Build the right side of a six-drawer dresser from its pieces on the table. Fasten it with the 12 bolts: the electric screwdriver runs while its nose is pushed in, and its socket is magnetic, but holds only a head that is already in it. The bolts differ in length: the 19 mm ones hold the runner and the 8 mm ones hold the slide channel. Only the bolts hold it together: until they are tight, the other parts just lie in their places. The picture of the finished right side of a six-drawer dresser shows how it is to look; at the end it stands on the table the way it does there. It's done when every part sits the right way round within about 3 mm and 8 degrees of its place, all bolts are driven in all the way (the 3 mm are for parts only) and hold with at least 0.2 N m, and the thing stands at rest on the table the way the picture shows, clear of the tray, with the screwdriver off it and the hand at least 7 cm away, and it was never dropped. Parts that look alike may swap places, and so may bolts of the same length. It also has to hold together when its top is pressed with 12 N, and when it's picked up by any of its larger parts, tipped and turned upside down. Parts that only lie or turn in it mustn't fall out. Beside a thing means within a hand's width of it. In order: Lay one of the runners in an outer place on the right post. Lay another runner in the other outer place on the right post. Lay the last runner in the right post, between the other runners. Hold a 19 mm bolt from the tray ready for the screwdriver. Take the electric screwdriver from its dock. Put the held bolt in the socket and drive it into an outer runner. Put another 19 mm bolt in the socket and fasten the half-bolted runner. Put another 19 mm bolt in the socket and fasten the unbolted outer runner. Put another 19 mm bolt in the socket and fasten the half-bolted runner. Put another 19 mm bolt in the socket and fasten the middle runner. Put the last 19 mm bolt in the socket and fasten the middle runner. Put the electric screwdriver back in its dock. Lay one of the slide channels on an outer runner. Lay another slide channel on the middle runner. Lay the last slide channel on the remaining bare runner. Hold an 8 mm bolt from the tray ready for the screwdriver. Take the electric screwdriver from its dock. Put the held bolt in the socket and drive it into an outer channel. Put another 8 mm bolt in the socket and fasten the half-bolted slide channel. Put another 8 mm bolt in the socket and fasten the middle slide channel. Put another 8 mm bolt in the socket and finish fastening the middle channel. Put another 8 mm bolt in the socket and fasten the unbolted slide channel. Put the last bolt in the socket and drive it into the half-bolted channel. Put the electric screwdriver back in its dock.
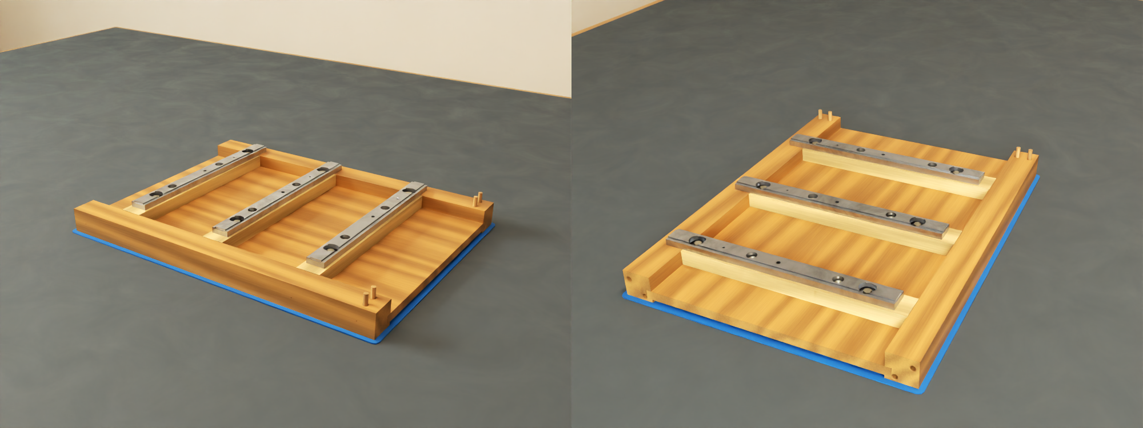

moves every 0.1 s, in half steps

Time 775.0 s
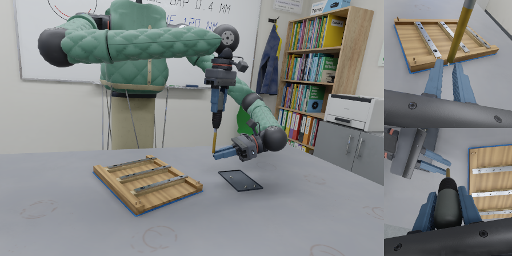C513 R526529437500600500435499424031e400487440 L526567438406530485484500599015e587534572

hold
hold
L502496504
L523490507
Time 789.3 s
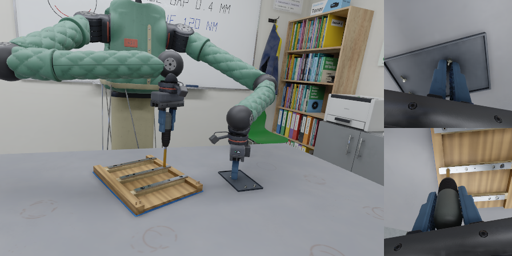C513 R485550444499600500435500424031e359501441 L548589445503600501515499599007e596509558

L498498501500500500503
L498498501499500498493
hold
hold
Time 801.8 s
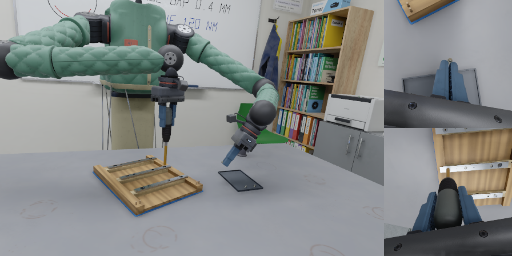C513 R485544444500600500435500424031e359499440 L536575441445583491497508600002e598515568

R554436497 L471478494499492549500
R581440493 L473478495499492549500e474542501
R593448491 L473478495502492550500
R595450490 L473476495501494548500
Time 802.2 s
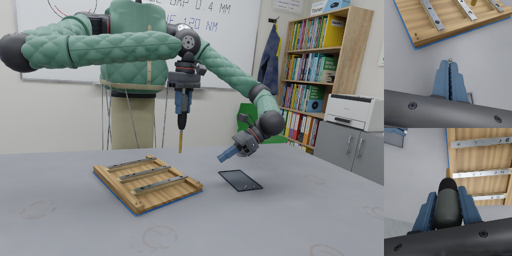C513 R500532442500600500435500424031e375492438 L531571439420558487488505599002e594523571

R592450489 L473478495502496546500
R588452489 L479480497501496539500
R585454488 L481484498501498530500
R566476491 L488490499501498517500
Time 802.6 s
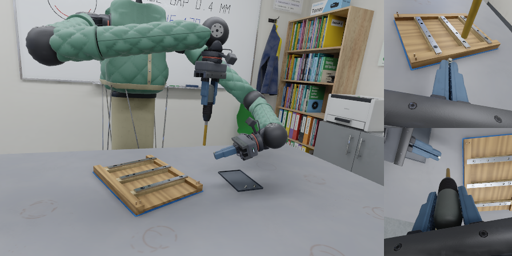C513 R520523440500600500435500424031e395486439 L527567438407533485485501599002e588532572

R539506495
R516520497 L496496500
L496496502500500500500
R496498500 L496496502
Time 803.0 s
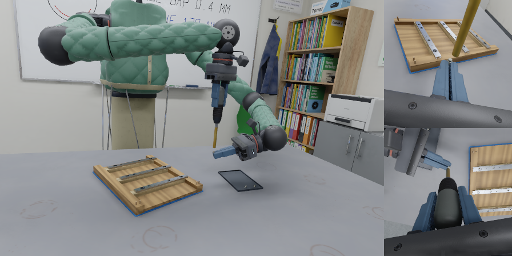C513 R526525438500600500435500424031e400486440 L526567438406530485484500599002e587533572

hold
hold
hold
hold
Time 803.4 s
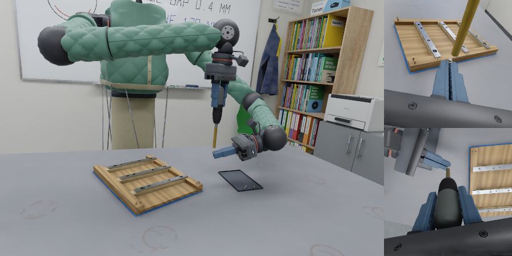C513 R526525439500600500435500424031e400486440 L526567438406530485484500599002e587533572

hold
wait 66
R497496499
R498498496
R498504496
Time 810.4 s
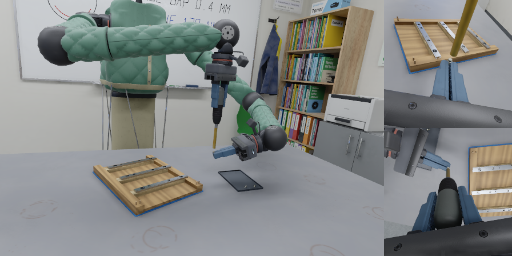C513 R526526438500600500435500424031e400486440 L526567438406530485484500599002e587533572

R498510501
R499510503
R499498503
R496492502
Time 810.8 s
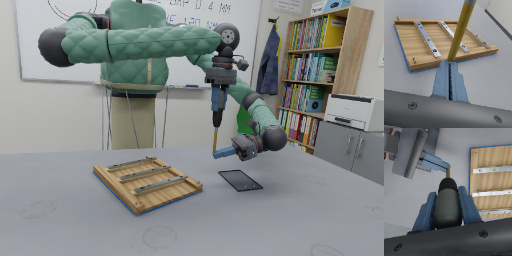C513 R526528438500600500435500424031e400487440 L526567438406530485484500599002e587533572

hold
R496498500
L498496501
R498496501
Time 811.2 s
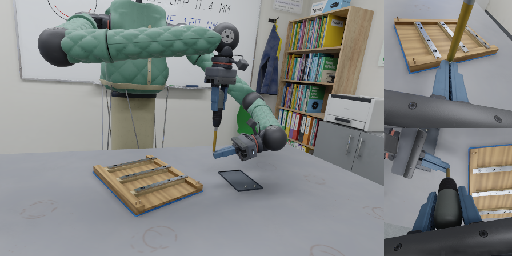C513 R526528437500600500435500424031e400487440 L526567438406530485484500599002e587533572

R499496503
hold
hold
hold
hold
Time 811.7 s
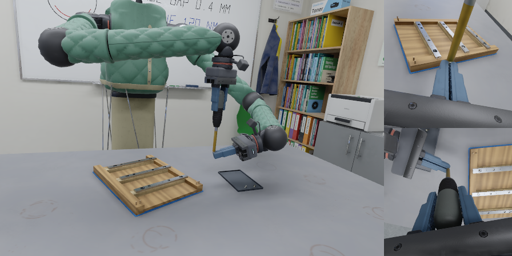C513 R526528438500600500435500424031e400487440 L526567438406530485484500599002e587533572

Re508482498
R496498502
hold
hold
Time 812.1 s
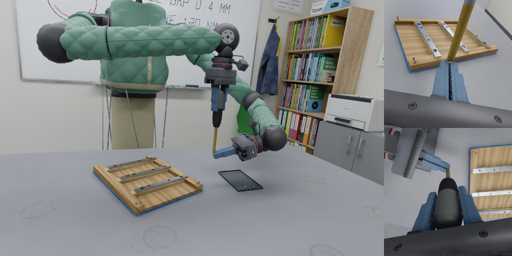C513 R526528438500600500435500424031e400484440 L526567438406530485484500599002e587533572

hold
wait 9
R499498503500488500500
R499498503500466500500
R497496504500450500500
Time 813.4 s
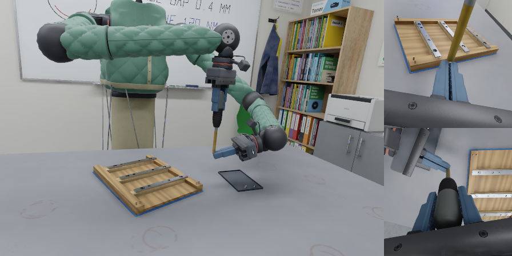C513 R526528438499600500444500417031e400483439 L526567438406530485484500599002e587533572

R496496502499444498500
R496494502500444500500
R498494501500442500500
R498496501500442500500
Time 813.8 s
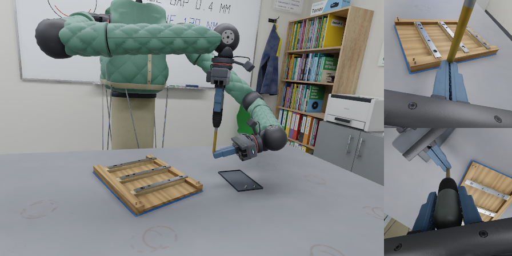C513 R526529438500600500482500402031e400481439 L526567438406530485484500599001e587533572

R496498502500444500500
R496498502500446500500
R496496502500444500500
R496496502500456500500
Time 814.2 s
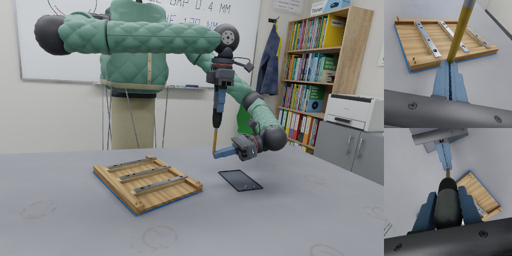C513 R526529438500600500524500403031e399478438 L526567438406530485484500599001e587533572

R497496504500478500500
hold
hold
hold
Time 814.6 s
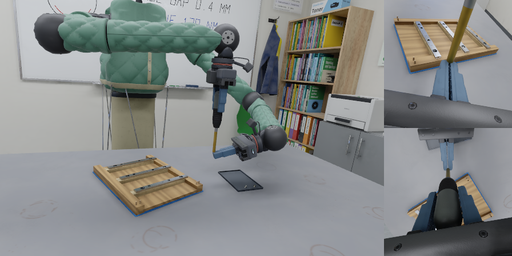C513 R527529438500600500533500406031e399478438 L526567438406530485484500599002e587533572

Re512496501
hold
R498498501
hold
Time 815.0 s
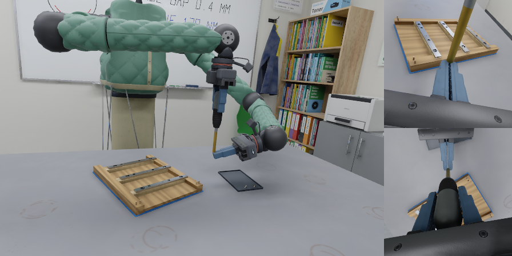C513 R527529438500600500533500406031e399476438 L526567438406530485484500599002e588533572

hold
R496496502
hold
R496498502
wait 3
R496496502
hold
hold
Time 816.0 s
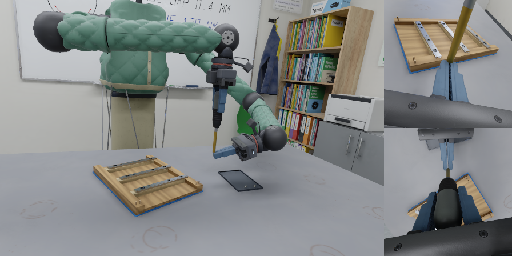C513 R526529438500600500533500406031e399476438 L526567438406530485484500599002e587533572

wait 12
L498496501500500500514
L498496501500500500507
hold
hold
hold
hold
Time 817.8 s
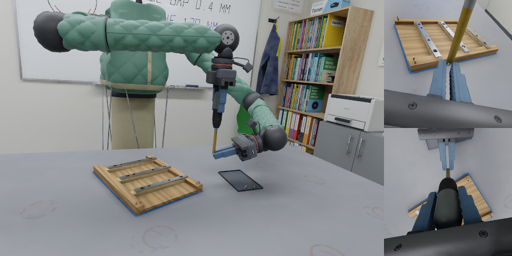C513 R526529438500600500533500406031e399476438 L526567438406530485484500599008e587533572

R499496503
L514492502497500499500
L541486503496502497500
R479496499 L549490501476510483500
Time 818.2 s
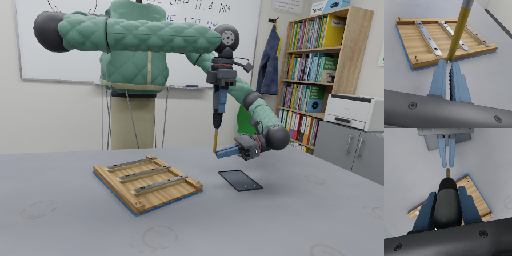C513 R527529438500600500533500406031e399477438 L531566438406531485485501599007e588532572

R454498496 L535502494448524461500e509476476
R428502488 L521510488430536445500
R408508484 L521510483426546438500
R400512481 L519512484431554440500
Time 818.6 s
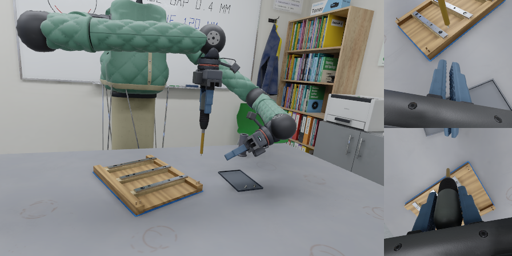C513 R513531435500600500533500406031e386477436 L537568436418556487517545588007e591526569

R404512479 L523510483437560442500e502470457
R403514478 L525512484441566442500
R404514479 L526510485448570443500
R403514478 L524512486456576445500
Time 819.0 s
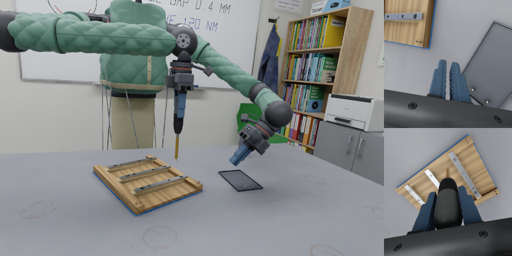C513 R493535431500600500533500406031e366479435 L543571432442581490571556542007e593520563

R402512476 L525510484461580446500
R399512475 L525510484467586445500e493466444
R402510476 L524508484476588445500
R402510476 L524506484484590448500
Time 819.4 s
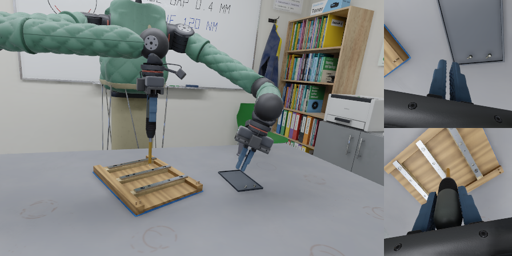C513 R472538425500600500533500406031e346480437 L548574428473596495594525476007e593512554

R409512477 L521508488492588451500
R431516484 L516516492496564464500
R459524493 L511530495498532481500e483498468
R485522501 L506530499499510494500
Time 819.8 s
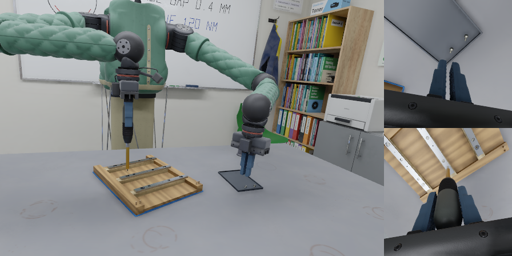C513 R458542421500600500533500406031e333481440 L552578426497600498576501435007e592508548

hold
hold
hold
L496496502
